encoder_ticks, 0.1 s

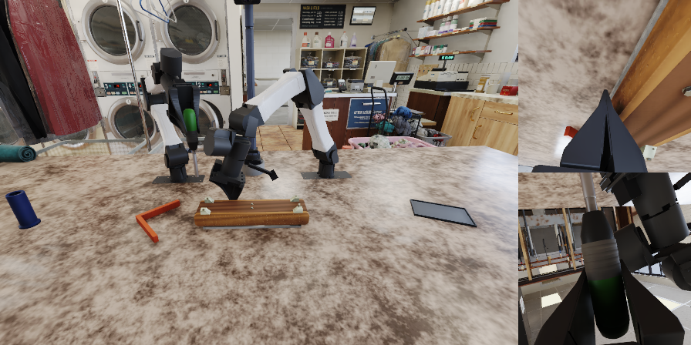R joints 31 -47 124 39 89 -1, 275 -172 1010, 77 46 -44, -52 85 -1, 33. L joints 54 31 85 48 76 -31, 301 -63 795, -3 -37 -93, 100 4 -5, 0. Camera 922 -11 1167, -91 4 -41, 5 100 -1
2395,1511,3460,2497,3066,2041,33,2661,2397,3016,2589,2912,1690,0

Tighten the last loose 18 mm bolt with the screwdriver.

2395,1511,3460,2497,3066,2041,23,2652,2418,2984,2592,2924,1721,0
